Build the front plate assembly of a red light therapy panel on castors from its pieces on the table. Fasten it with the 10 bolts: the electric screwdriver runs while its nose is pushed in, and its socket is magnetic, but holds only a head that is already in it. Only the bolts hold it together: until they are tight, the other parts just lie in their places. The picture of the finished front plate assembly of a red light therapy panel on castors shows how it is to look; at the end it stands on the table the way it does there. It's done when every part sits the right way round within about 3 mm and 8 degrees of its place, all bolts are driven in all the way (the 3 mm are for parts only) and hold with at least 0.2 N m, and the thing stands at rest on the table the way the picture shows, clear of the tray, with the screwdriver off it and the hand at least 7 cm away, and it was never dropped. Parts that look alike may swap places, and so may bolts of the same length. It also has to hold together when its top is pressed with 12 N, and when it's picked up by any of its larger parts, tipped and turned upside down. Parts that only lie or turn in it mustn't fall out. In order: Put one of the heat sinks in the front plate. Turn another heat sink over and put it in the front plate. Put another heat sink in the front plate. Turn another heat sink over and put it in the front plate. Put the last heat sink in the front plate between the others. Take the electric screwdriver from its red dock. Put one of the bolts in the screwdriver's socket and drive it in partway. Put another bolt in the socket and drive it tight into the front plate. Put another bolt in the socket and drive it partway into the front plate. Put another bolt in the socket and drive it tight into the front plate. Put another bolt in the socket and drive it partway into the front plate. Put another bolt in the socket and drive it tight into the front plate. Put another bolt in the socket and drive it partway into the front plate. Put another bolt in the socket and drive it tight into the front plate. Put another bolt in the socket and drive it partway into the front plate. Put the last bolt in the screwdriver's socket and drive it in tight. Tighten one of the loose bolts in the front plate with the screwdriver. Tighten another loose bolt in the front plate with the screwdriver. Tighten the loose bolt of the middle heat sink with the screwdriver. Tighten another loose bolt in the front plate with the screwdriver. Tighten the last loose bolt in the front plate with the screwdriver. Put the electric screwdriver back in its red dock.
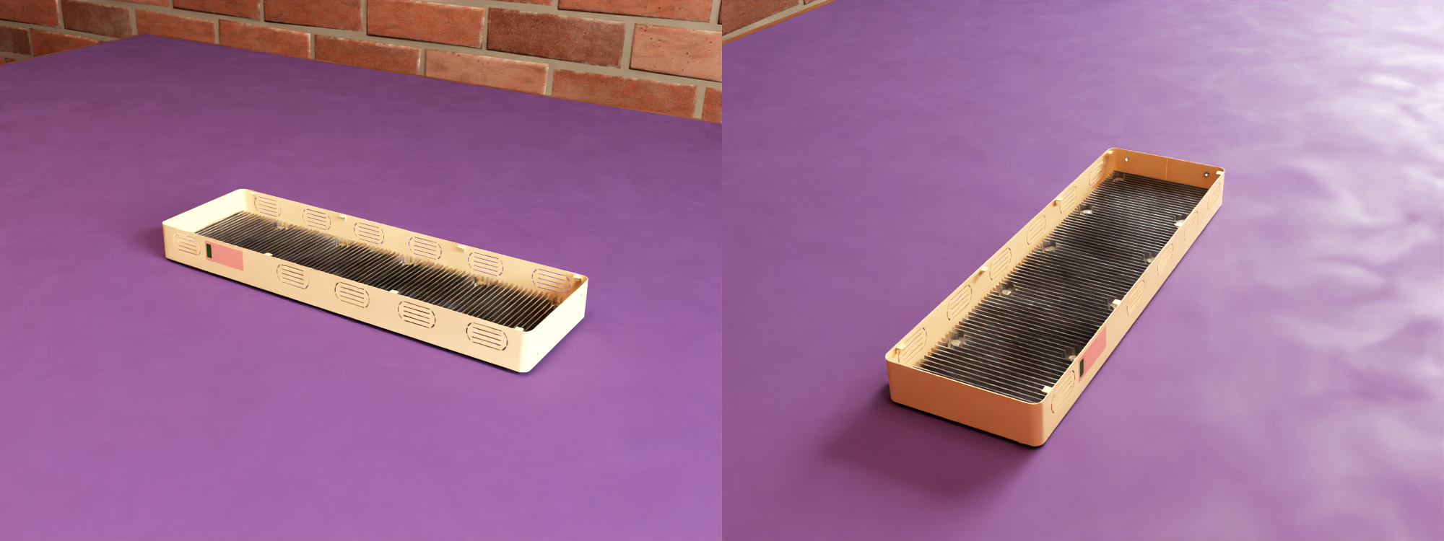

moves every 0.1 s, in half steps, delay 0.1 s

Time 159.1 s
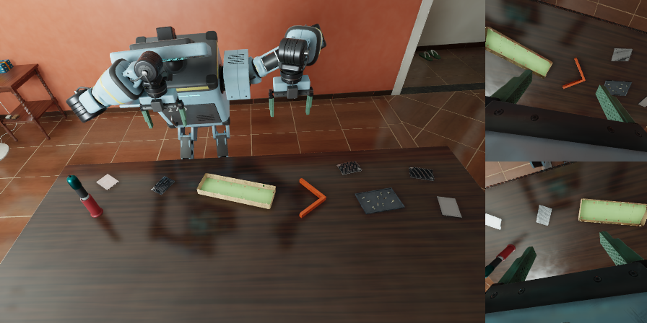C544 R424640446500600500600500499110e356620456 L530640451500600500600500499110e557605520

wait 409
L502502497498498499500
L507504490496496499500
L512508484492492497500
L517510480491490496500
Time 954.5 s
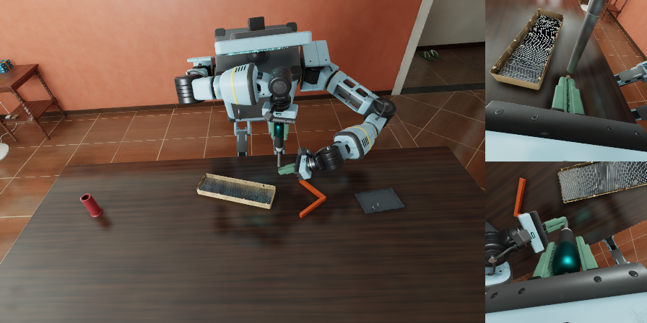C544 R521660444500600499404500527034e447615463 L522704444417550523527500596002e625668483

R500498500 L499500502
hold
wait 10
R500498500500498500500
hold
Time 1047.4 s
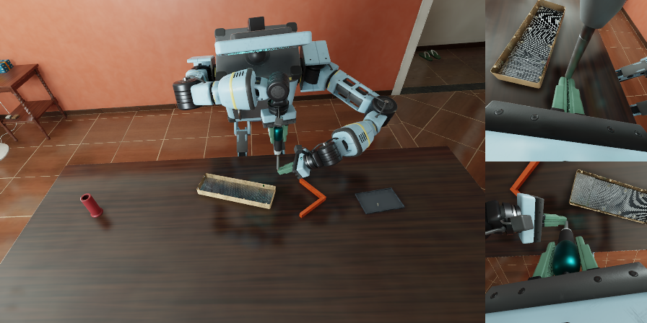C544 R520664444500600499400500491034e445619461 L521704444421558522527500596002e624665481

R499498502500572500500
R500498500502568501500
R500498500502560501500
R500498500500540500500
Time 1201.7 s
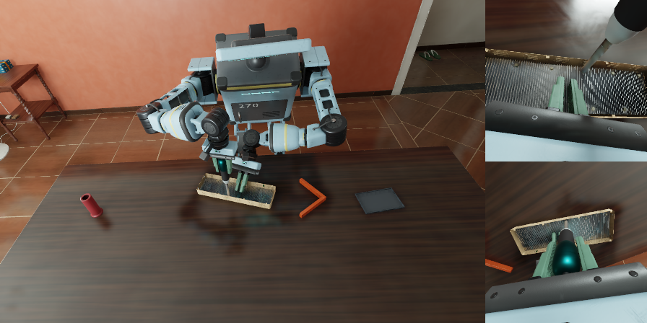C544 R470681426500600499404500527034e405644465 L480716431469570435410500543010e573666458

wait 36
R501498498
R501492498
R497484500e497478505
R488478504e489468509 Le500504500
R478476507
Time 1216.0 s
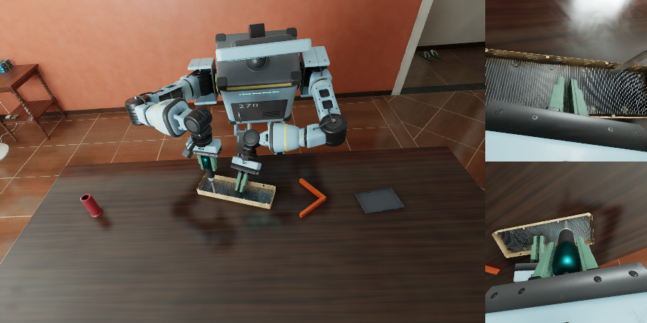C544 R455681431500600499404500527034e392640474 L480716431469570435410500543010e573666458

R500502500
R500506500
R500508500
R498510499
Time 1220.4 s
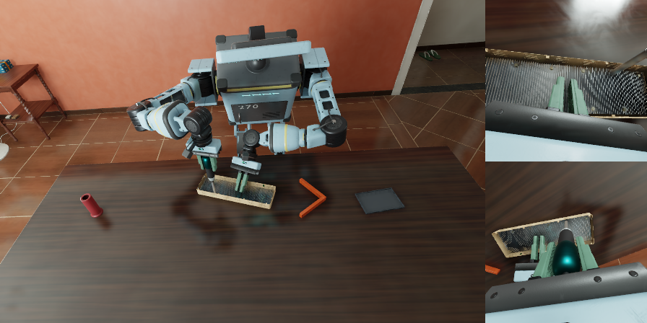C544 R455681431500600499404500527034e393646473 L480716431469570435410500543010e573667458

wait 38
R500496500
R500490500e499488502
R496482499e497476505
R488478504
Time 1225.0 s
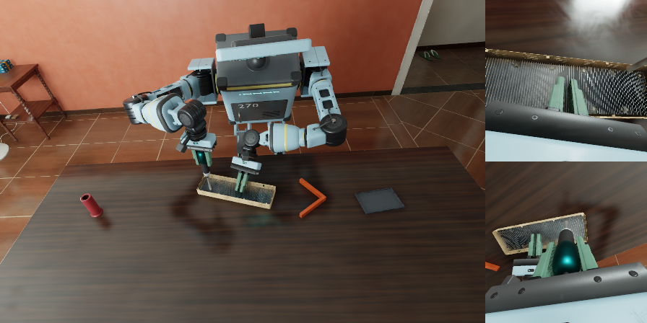C544 R450675433500600499404500527034e389639477 L480716430469570435410500543010e573666458

R458494514
R471490509
R484496506
hold
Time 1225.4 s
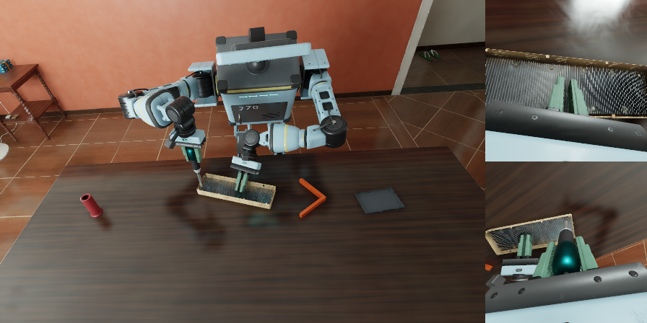C544 R441674436500600499404501527034e383639483 L480716431469570435410500543010e573668458

R498500499
hold
hold
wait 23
R500506497
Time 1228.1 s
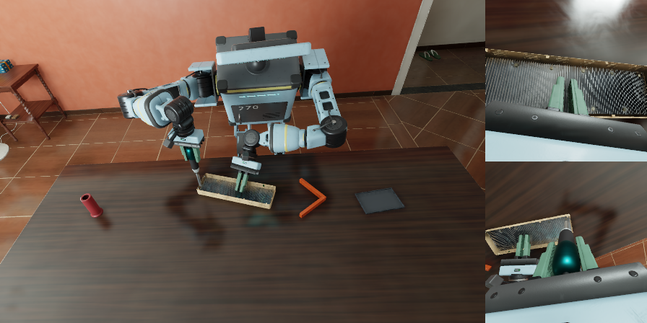C544 R441674436500600499404500527034e382639483 L480716431469570435410500543010e573668458

R499512494
R498514496
R500514497
R501512498
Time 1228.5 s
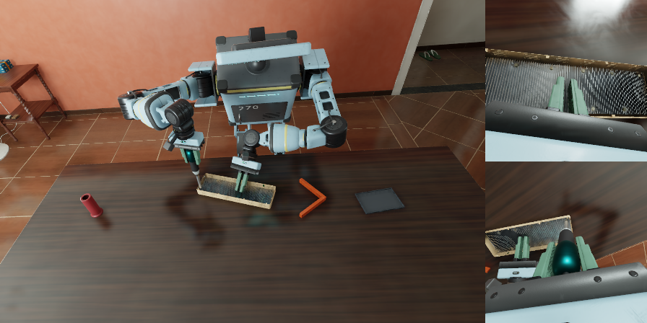C544 R440676436500600499404500527034e382640483 L480716431469570435410500543010e573668458

R501510498
R500510500
R498510499
R500508497
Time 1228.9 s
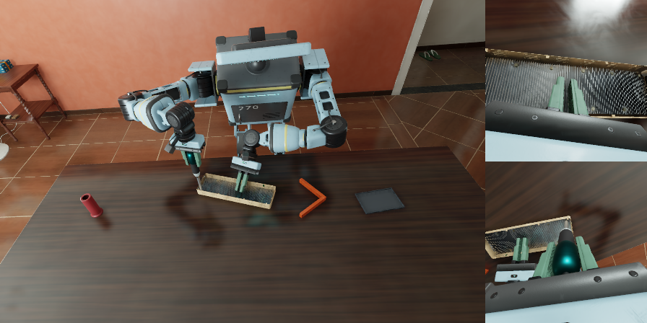C544 R441679436500600499404500527034e382641483 L480716431469570435410500543010e573667458

R500508497
R500506500
R500504500
hold
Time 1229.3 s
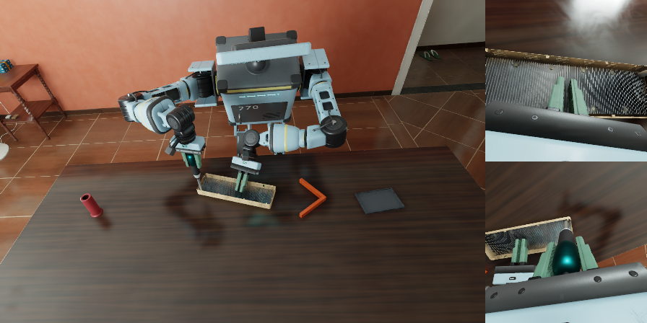C544 R441681435500600499404500527034e382642484 L480716431469570435410500543010e573667458

R498502499
hold
hold
hold
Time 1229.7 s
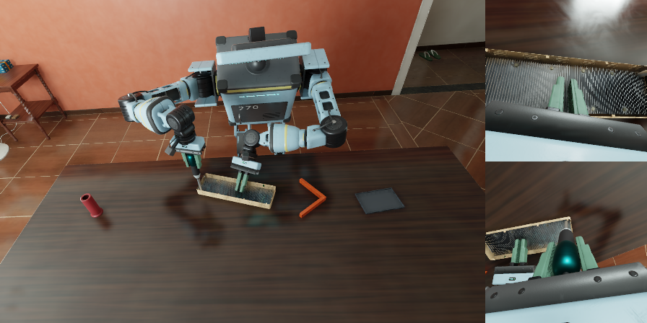C544 R440681435500600499404500527034e381642484 L480716431469570435410500543010e573668458

hold
hold
R498502499
hold
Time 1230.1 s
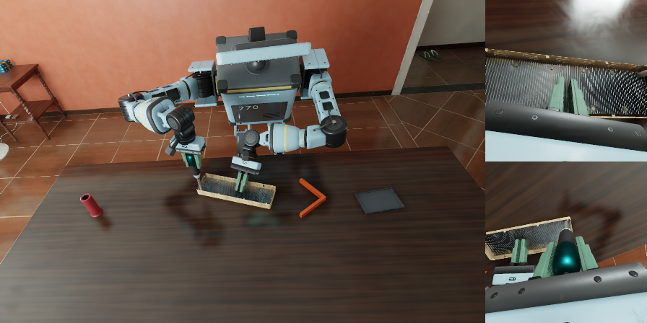C544 R440681435500600499404500527034e381642484 L480716431469570435410500543010e573668458

hold
hold
R500506500
R500508500
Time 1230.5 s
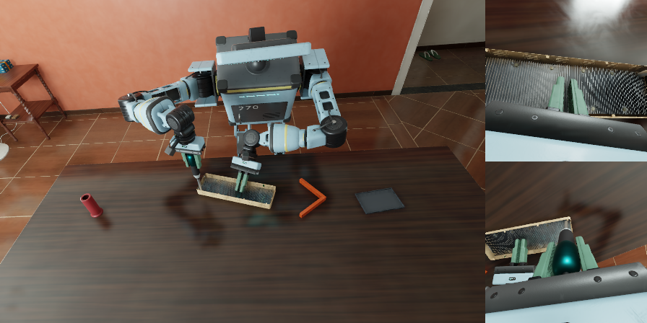C544 R440681435500600499404501527034e381642484 L480716431469570435410500543010e573668458

R498508499
R498508499
R498510499
hold
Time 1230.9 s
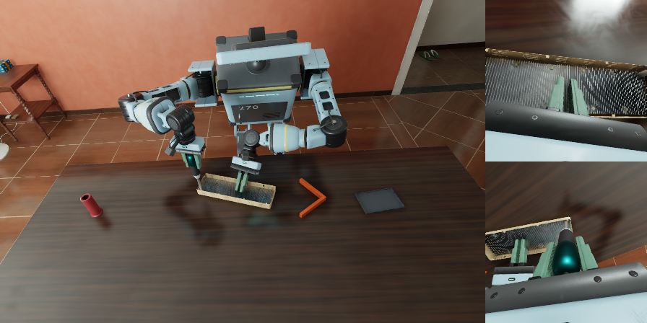C544 R440682436500600499404501527034e381643484 L480716431469570435410500543010e573668458

R498508499
hold
R498510499
hold
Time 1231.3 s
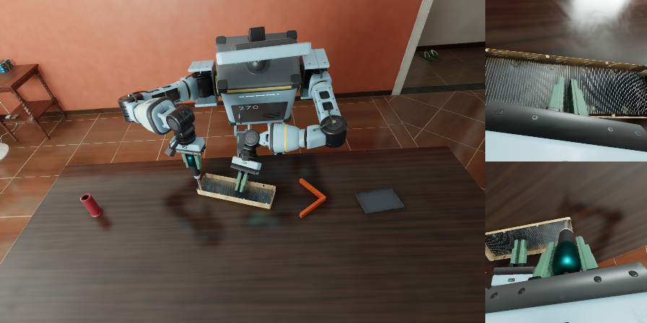C544 R440682436500600499404501527034e381643484 L480716431469570435410500543010e573668458

R500510500
hold
R500510497
R500510497
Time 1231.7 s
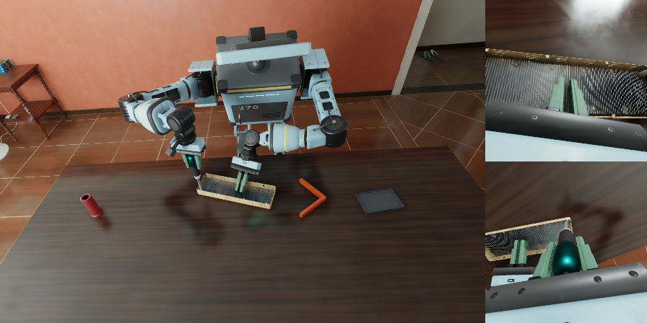C544 R440683436500600499404501527034e381643484 L480716431469570435410500543010e573668458

R498510499
hold
R498512499
hold
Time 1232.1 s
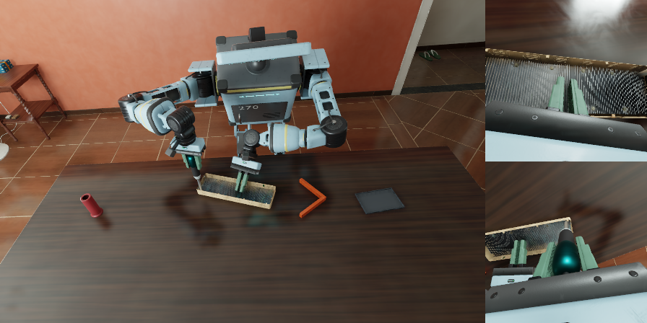C544 R440683435500600499404501527034e381643484 L480716431469570435410500543010e573668458

hold
hold
hold
hold
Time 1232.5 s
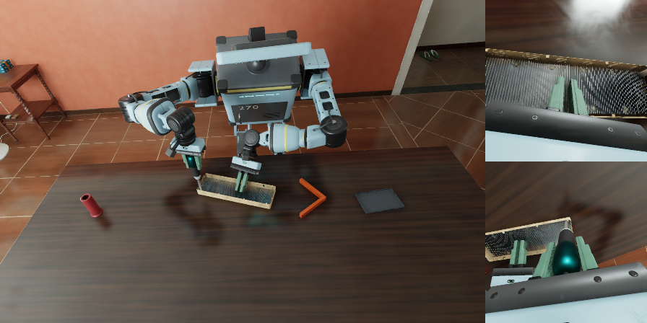C544 R440683435500600499404501527034e381643484 L480716431469570435410500543010e573668458

hold
R498512499
hold
hold
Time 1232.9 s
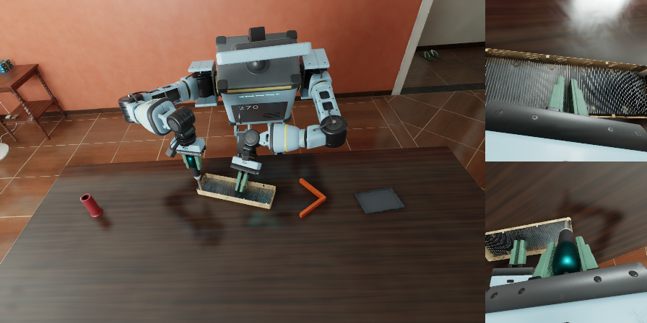C544 R440683435500600499404501526034e381643484 L480716431469570435410500543010e573668458

hold
hold
Re515594479
hold
hold
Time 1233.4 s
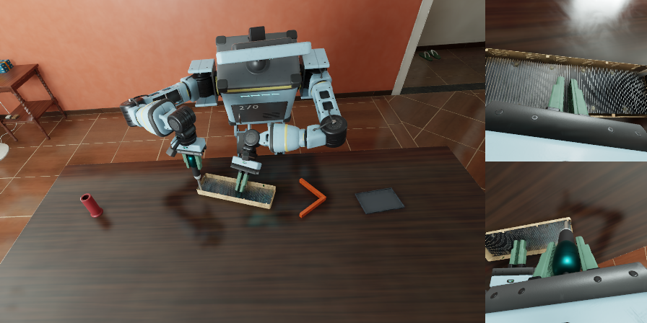C544 R441683436499600498403500526034e382647482 L480716431469570435410500543010e573667458

hold
hold
hold
R500508500
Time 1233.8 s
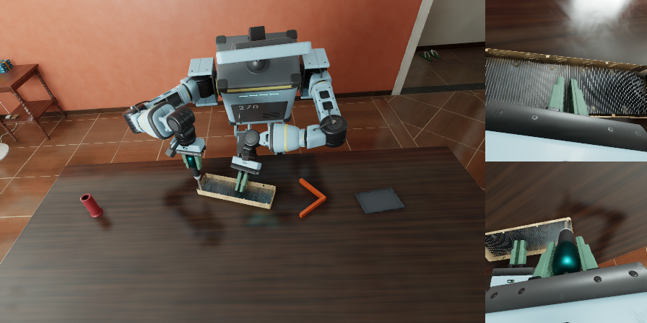C544 R440683436500600499404501527034e383655481 L480716431469570435410500543010e573667458

R500504500e499492502
R498500499
R498496499e497482500
R498492499
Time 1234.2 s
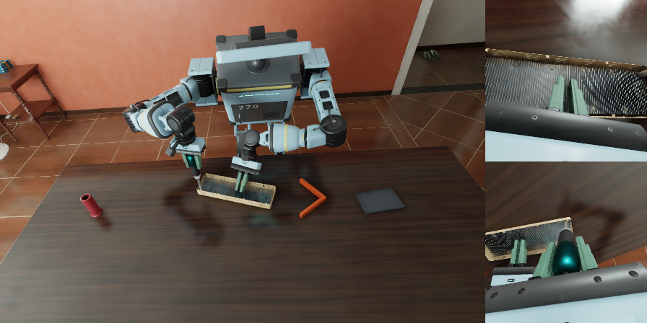C544 R440682436500600499404501527034e383653481 L480716431469570435410500543010e573667458

R500490500e499484502
hold
R500492500
hold
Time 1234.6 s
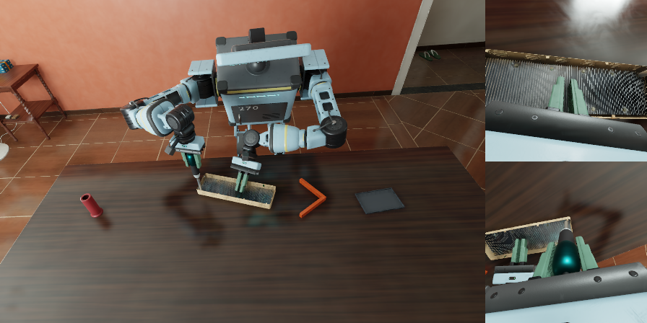C544 R440681436500600499404500527034e382650482 L480716431469570435410500543010e573668457

hold
hold
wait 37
R500494497e500490500 L503506500
R500484497 L503496500504500498500e500492500
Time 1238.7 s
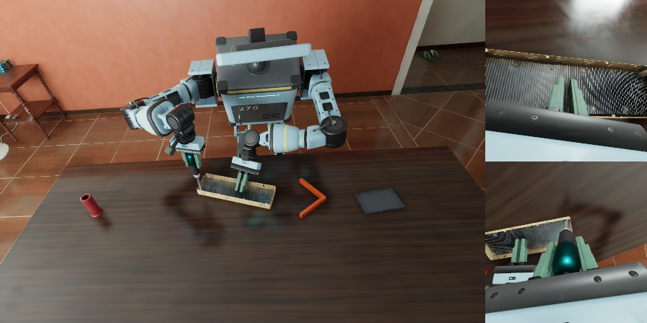C544 R440681436500600499404500527034e382650482 L480716431469570435410500543010e573668457

R498470499e500470503 L507480500505500496500
R498460499e502462504 L513464499508502496500
R493456493e504456505 L529452501514506490500
R488450482e505446506 L544438497519508484500e534444497
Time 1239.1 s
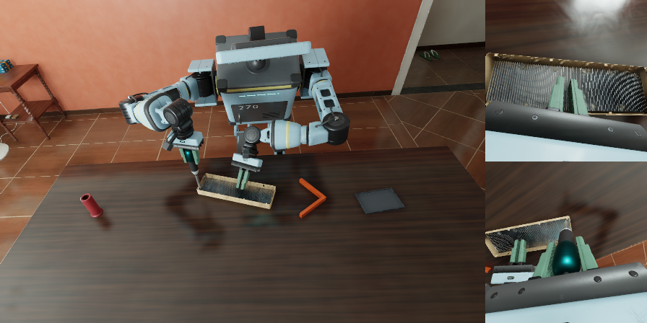C544 R440674435500600499404500527034e383644482 L483710431470574439410501545010e575664457

R478452469e509448504 L558440502526512477500
R466450454 L567438506533516474500
R460448440e523470489 L571424504535516475500
R455458429e528468485 L571426506536516474540e530440509
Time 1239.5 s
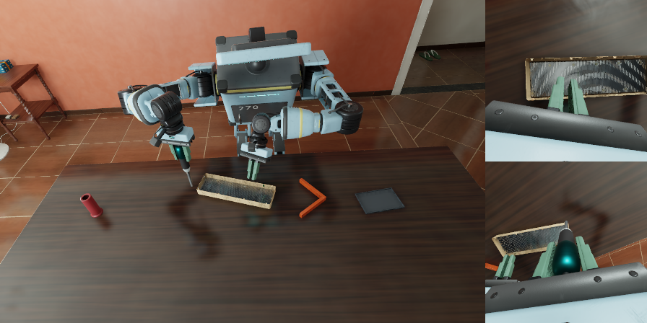C544 R434663426500600499404501527034e385634482 L496696431479589459416505554010e583652457

R450458425 L571428506537518475540
R449458427 L571430504536518477540
R456468434 L565442502534516480535
R463474445 L556448500529514484500
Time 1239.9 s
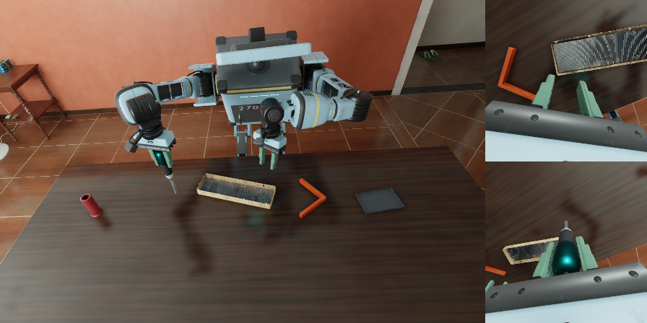C544 R423654411500600499404501527034e392628478 L511681432492599486425503566047e589641459

R473480459 L543460501521510488500e501472506
R483486476 L528476502513506492500
R493494490 L513488502505504496500
R498500496499500502500
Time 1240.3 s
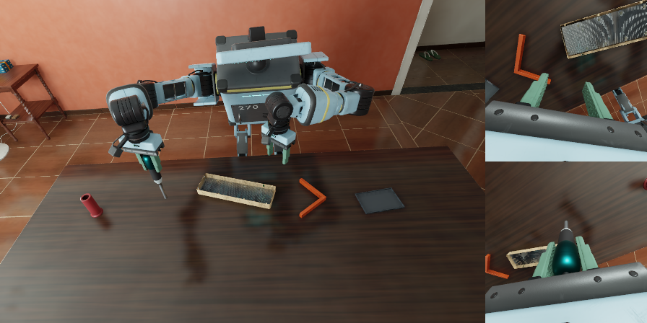C544 R418650403500600499404500527034e400625473 L519674432499600500430499571060e589635461

hold
R502498501
hold
hold
B500498500
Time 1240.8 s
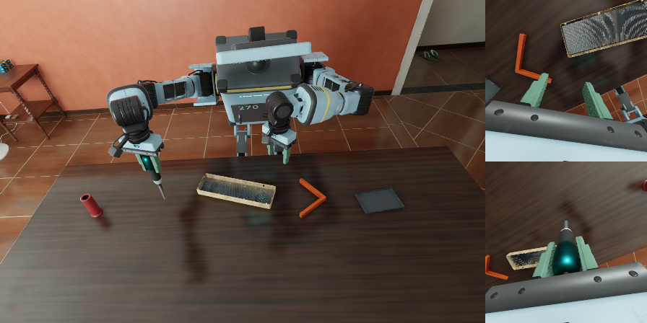C544 R418651403499600498404500527034e400625473 L519673432500600500430500571060e589635461

B500494500
B500490500
B500486500
B500482500
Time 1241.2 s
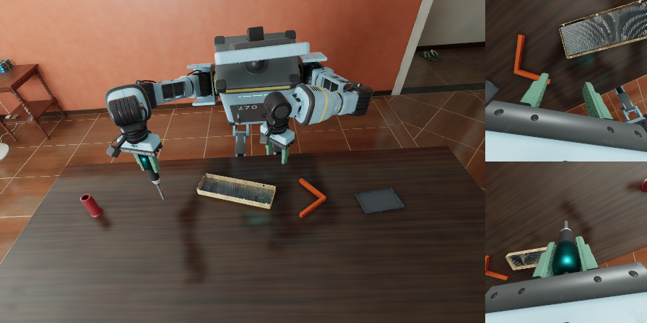C544 R416651403499600498404500527034e398625473 L517673432499600500430500571060e587635461

B500479500
B500477500
B500474500
B500471500
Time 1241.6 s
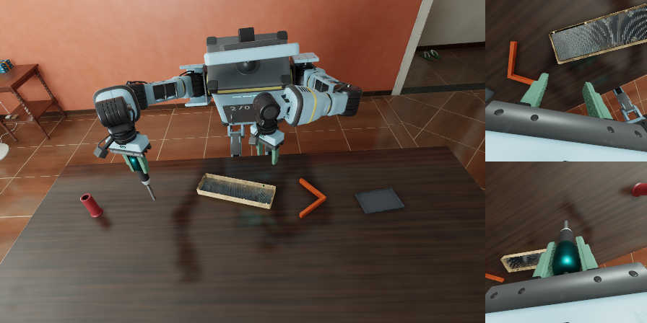C544 R406651403499600498404500527034e389625473 L508673432499600500430500571060e578635461

B499469500
B499467499
B500465499
B500464500
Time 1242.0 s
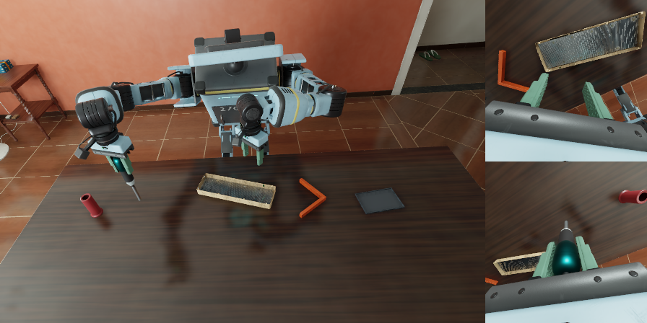C544 R393651403499600498404500527034e375625474 L495673432499600500430500571060e564635461

B500463500
B500462500
B500462500
B500462500
